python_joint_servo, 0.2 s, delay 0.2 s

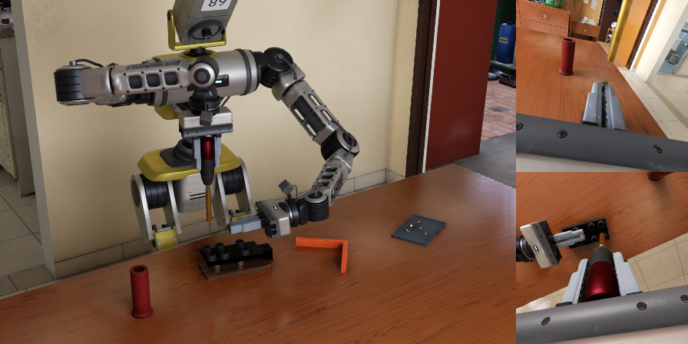R joints 110 35 -93 97 -73 96 69, 439 -131 288, 0 0 -100, -10 -99 0, 32. L joints 46 23 -65 75 -42 51 -92, 450 -73 119, -11 -99 -11, -99 11 1, 4. Torso joints 380. Base. Camera 1903 -668 916, -84 38 -39, 41 91 0
right.servo_j([1.920, 0.609, -1.624, 1.695, -1.270, 1.676, 1.200])
right.gripper.move(0.032)
left.servo_j([0.808, 0.404, -1.129, 1.304, -0.735, 0.898, -1.612])
left.gripper.move(0.004)
torso.move(0.380)
base.move(0.000, 0.000, 0.000)

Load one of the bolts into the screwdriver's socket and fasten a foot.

right.servo_j([1.924, 0.608, -1.622, 1.693, -1.266, 1.680, 1.200])
right.gripper.move(0.022)
left.servo_j([0.830, 0.303, -1.185, 1.259, -0.738, 0.819, -1.625])
left.gripper.move(0.006)
torso.move(0.378)
